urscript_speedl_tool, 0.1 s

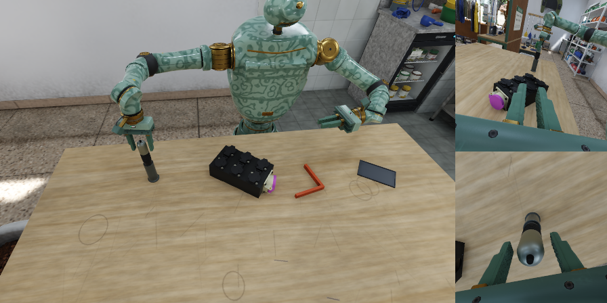R -312 609 608, 0 99 -10, -100 1 5, 56. L 366 560 690, -97 8 -21, -21 0 98, 16. Base. Camera 797, 0 72 69, 100 -1 0

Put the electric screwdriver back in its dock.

speedl(in_tool([0.015, 0.000, -0.161, 0.00, 0.00, 0.00]), a=5) # right
rq_move(124) # right
speedl(in_tool([0.000, 0.000, 0.000, 0.00, 0.00, 0.00]), a=5) # left
rq_move(218) # left
set_base([0.000, 0.000, 0.00])
